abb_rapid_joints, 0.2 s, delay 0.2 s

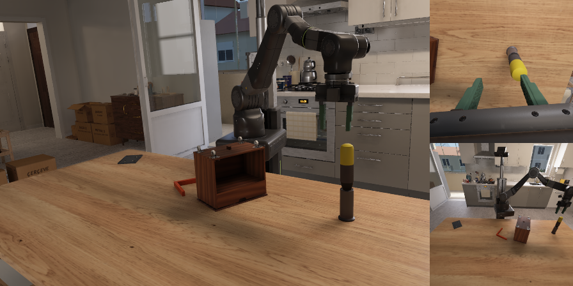R joints -51 51 49 -2 80 58, 521 463 283, 2 -3 -100, 11 99 -2, 62. Torso joints 495. Base. Camera 1608 633 503, -86 -45 -23, -45 89 -7
MoveAbsJ [-51.3,51.5,49.4,-2.1,80.1,57.8], vmax, fine, tool0;
g_MoveTo 62.4;
Set_torso [495.0];
Set_base [0.0,0.0,0.0];

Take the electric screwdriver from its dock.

MoveAbsJ [-51.4,57.4,41.0,-0.1,82.2,51.3], vmax, fine, tool0;
Set_base [0.0,0.1,0.0];
